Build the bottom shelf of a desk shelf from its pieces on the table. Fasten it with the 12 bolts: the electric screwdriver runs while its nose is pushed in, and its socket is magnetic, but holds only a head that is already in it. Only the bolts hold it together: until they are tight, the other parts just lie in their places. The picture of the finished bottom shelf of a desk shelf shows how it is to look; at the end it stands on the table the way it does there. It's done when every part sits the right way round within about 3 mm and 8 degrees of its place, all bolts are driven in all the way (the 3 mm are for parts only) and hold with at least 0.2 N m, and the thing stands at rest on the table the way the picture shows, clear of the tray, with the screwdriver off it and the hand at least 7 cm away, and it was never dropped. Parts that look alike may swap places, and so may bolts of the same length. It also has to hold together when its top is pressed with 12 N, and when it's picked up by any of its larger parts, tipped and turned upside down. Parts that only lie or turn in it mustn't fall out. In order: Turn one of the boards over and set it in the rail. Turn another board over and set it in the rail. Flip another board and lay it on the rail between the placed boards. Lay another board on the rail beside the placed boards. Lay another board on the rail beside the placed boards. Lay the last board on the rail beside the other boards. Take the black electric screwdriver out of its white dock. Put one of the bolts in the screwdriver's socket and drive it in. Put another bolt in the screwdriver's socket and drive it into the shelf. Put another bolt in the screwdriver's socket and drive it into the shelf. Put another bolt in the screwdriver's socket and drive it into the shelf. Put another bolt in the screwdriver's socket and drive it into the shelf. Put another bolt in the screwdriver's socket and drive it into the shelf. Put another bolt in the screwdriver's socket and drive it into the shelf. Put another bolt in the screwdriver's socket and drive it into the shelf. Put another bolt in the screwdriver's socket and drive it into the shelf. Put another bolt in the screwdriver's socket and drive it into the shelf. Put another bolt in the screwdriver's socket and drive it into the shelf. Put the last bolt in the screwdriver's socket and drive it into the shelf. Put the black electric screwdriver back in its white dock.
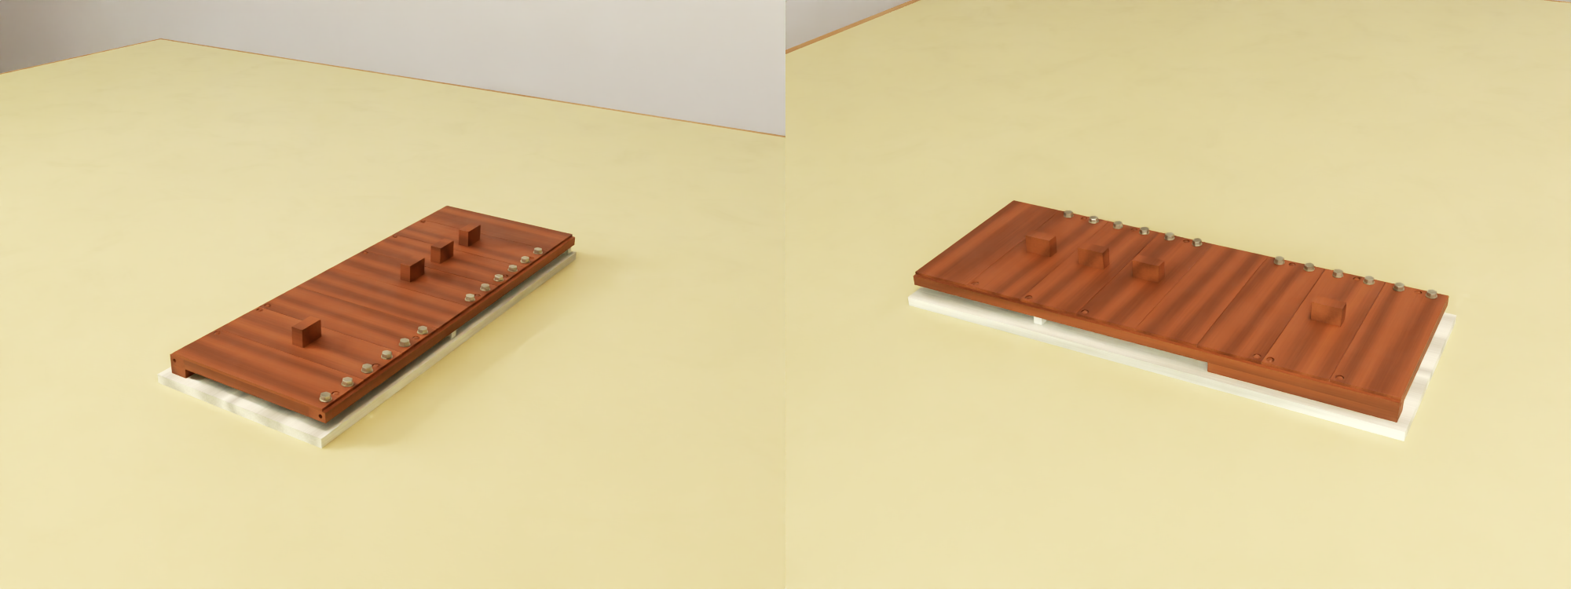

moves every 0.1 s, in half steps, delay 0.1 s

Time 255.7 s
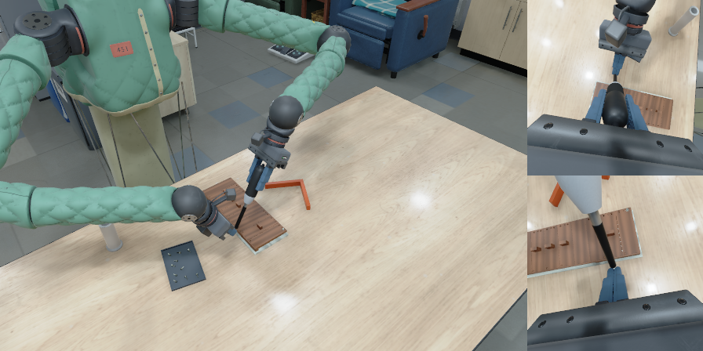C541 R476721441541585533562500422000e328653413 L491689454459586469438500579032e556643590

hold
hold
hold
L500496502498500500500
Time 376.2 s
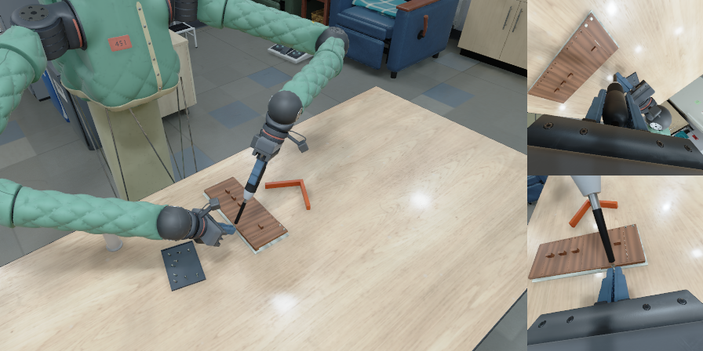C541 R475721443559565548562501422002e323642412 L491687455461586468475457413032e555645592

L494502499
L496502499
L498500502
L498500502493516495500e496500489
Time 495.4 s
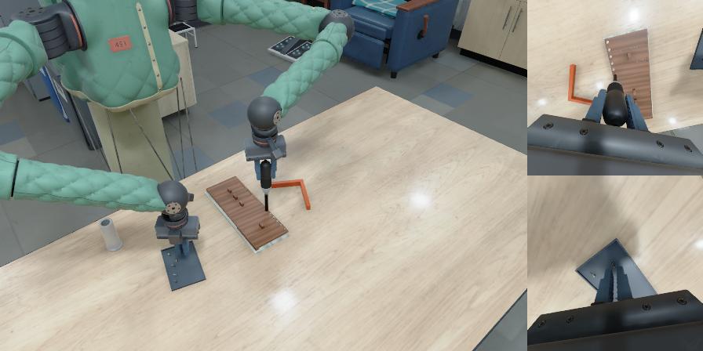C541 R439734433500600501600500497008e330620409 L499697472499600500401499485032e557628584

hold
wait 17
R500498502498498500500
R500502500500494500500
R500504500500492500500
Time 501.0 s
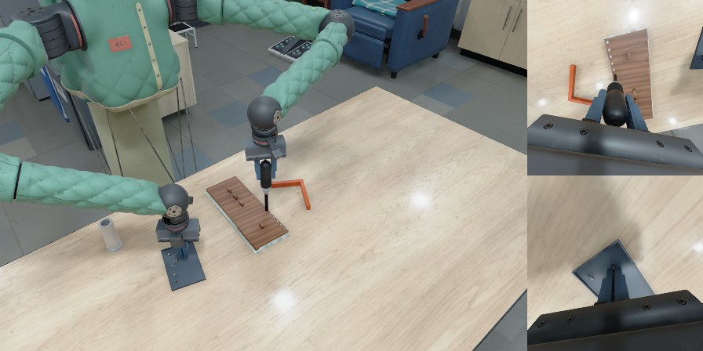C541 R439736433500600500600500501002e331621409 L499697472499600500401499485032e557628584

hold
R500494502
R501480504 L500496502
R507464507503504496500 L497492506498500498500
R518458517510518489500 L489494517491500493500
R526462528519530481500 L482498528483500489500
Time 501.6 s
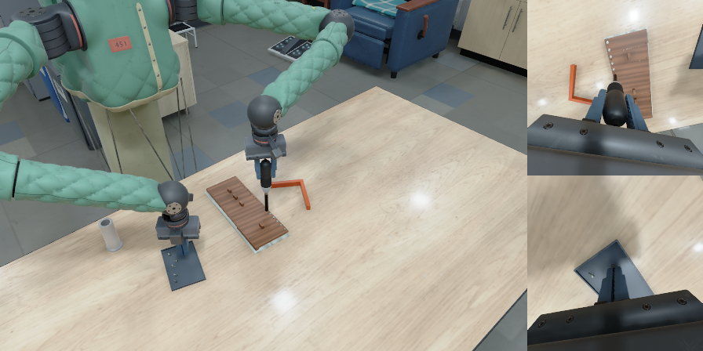C541 R440733433501600501600499500002e330620409 L499696472500600500401500485032e557628584

R531470535526538476500 L478500535478500484500
R535478536530540474500e473530504 L476502539478500484500
R537482536534540477500 L474504538478500484500
R537486536536540477500 L474506537476500484500
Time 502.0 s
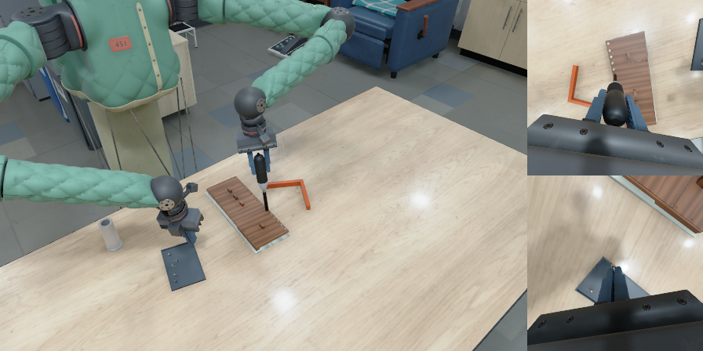C541 R446727439516598514596487477002e322623409 L495697477510598485402508484032e558629592

R539488536538538479500 L477508533478500486500
R539488536539538482500 L481508530480500487500
R541488539541536484500 L484510528482500487500
R540490541543534484500 L484508524482500487500
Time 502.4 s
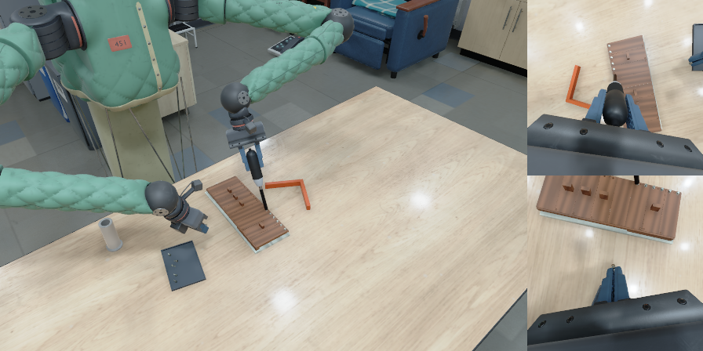C541 R455724447539586533581485443002e317632411 L490699485523591466403517482032e559632598

R539490536541530486500e503552509 L490496515
R535490534536524489500 L493486507e502494498
R530490529523516493500 L497478504
R521492521511508496500 L497476504
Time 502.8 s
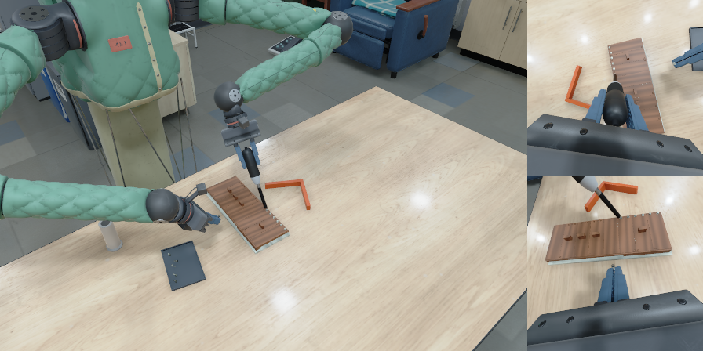C541 R464722454555570545565498424002e316641412 L488699488528587459404521480032e559634600

R510496514
L499492504
R500496502 L499496504498500500500
hold
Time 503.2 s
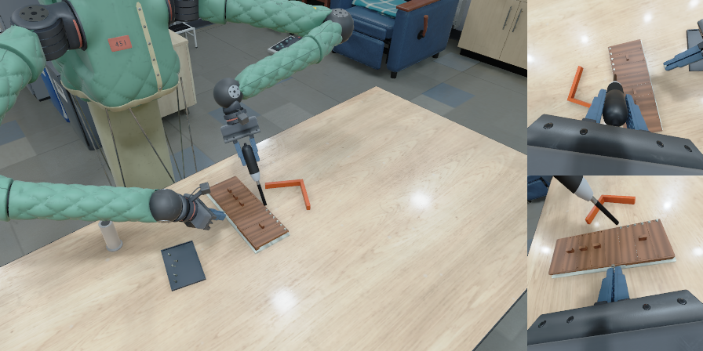C541 R467721457558566547562501422002e317642413 L488696488528587459404521480032e559633601

L498496502
hold
hold
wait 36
L500482502499496506500
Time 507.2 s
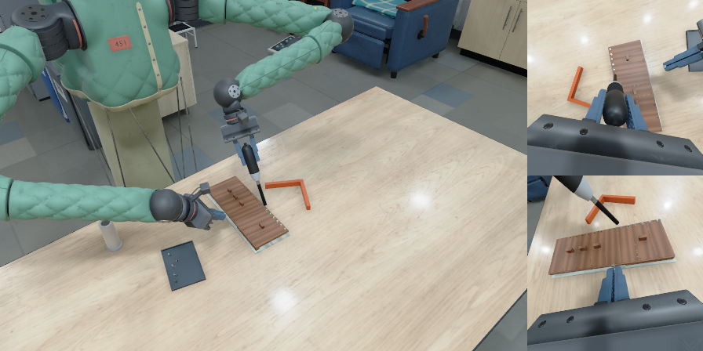C541 R467721457558567547562501422002e317642413 L488696488528587458404521480032e559633601

L500462500498490514500
L499452492496480528500
L498454486496470542500e504496517
L501458480497464548500
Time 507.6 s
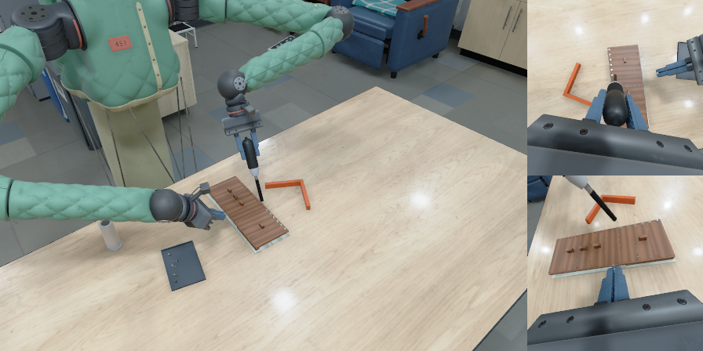C541 R467721457558566547562501422002e317642413 L488691488521589459404510472032e560632603

L502462476498460550500
L498468473503460549500
L496476475505460549500
L496478475507462548500e496516497
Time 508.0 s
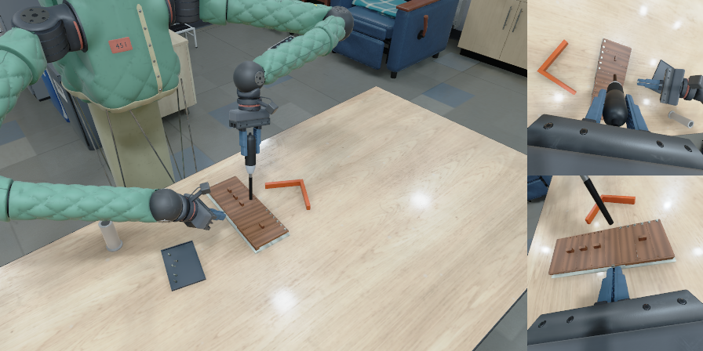C541 R467721457558567547562501422002e317643412 L488683482495593463422473443032e560633607

L496482473509462548500
L494488471511462546500
L492498471515462547500
L488504472514468539500
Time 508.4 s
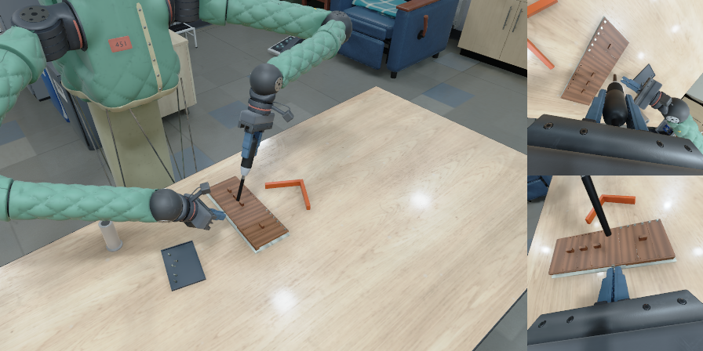C541 R467721457558567547562501422002e317643413 L487681475473590466455457422032e560637606

L482512473512478528500
L481516481506488515500
L483516489
L490512497
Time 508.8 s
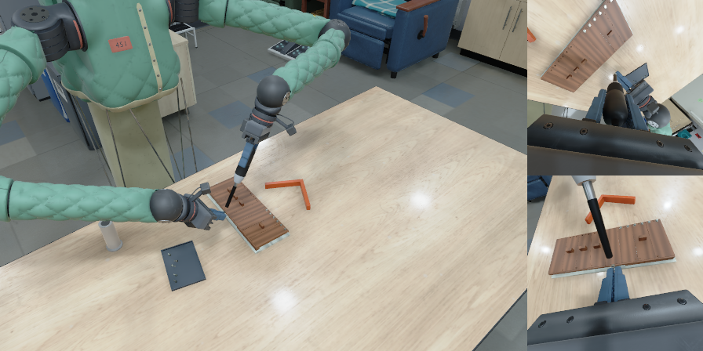C541 R467721457558567547562501422002e317643413 L484684470461586468475457413032e558642602

hold
hold
hold
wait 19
L498500500
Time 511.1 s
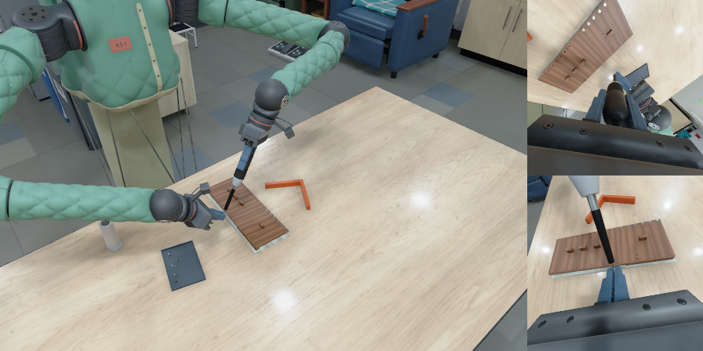C541 R467721457558567547562501422002e317643413 L483686470461587468474457414032e558644601

L496502499
L496502499
L496500499
L496500499
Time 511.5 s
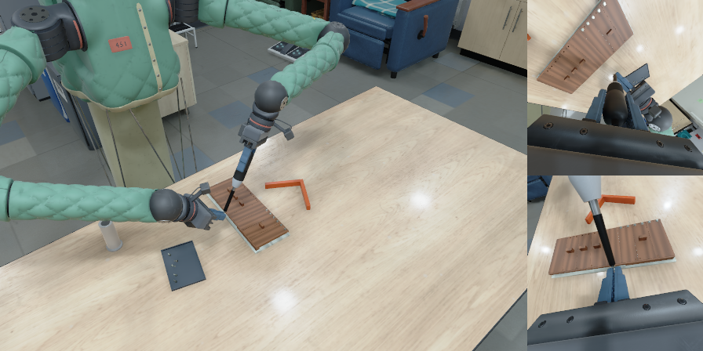C541 R467721457558567547562501422002e317643413 L483687469461587468474457414032e557644601

L498500500491518495500e498500490
L498498502474554482500
L499496504462582470500
L497498504457592465500
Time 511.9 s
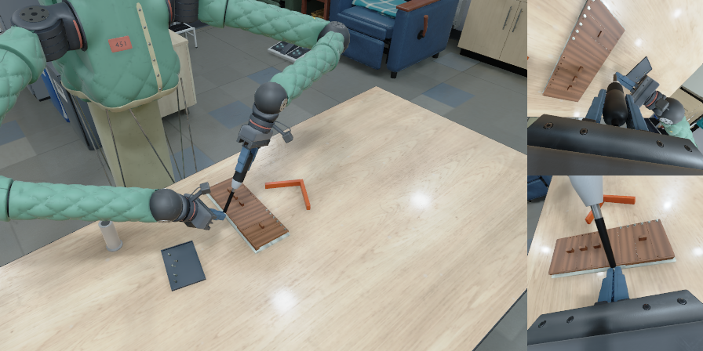C541 R467721457558567547562501422002e317643413 L482687469461586468449451430032e557644601

L499498504458592467500e499502494
L499496504458592467500
L499496504457592465500
L499496504457594465500
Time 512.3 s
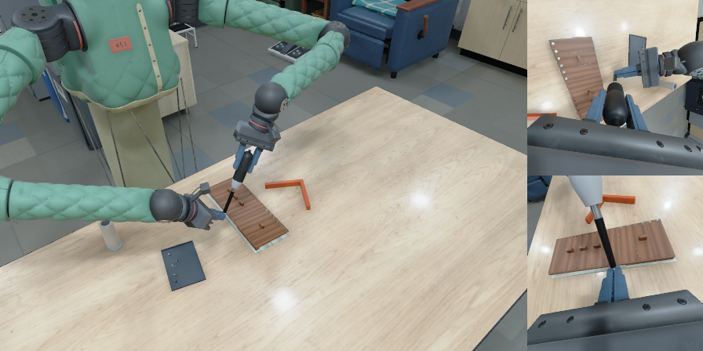C541 R467721457558567547562501422002e317643413 L482687469460586467410457497032e558644601

L500498502459592465500e499500494
L500498502459592465500
L500496502458590467500
L497496504471560477500
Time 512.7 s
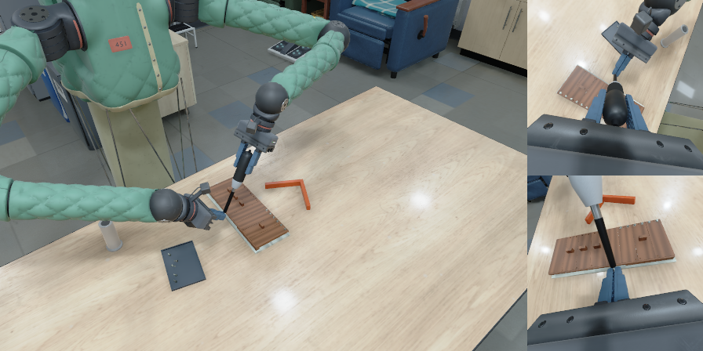C541 R467721457558567547562501422002e317643413 L482687469459586468426490566032e558643602

hold
L500496502498504500500
hold
hold
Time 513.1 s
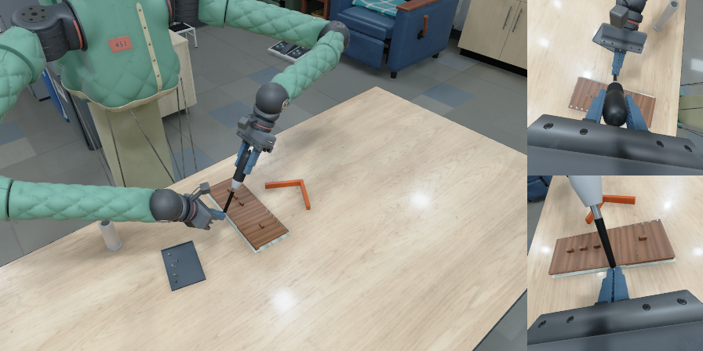C541 R467721457558566547562501422001e317643413 L482687469459585468439500579032e558644602

hold
hold
hold
hold
hold
